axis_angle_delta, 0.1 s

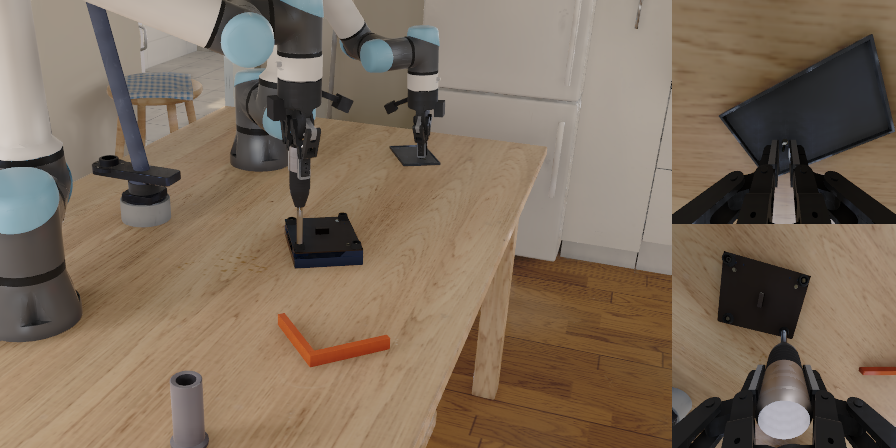R 370 -70 197, 0 0 -100, 71 -71 0, 37. L 425 600 36, 6 -1 -100, -5 100 -1, 10. Camera 890 -1310 658, -31 86 -39, 94 35 2

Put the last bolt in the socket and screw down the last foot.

right position: -0.1 0.0 -0.7; rotation: 0.94 0.33 -0.05 0.2; gripper: 2.8
left position: 0.8 0.0 0.7; rotation: -0.36 -0.02 -0.93 3.0
